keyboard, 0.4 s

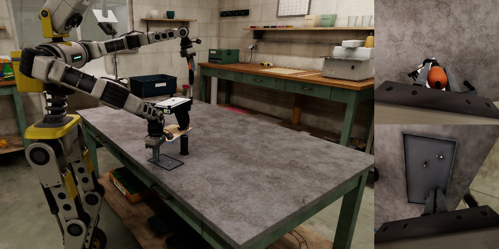R -141 561 1154, 0 100 0, -38 0 -92, 4. L 30 202 1614, 25 97 9, 33 0 -94, 34. Base. Camera 1336, 0 32 95, 100 0 0

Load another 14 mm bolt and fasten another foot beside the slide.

R> d4 s1 z3 L> x10
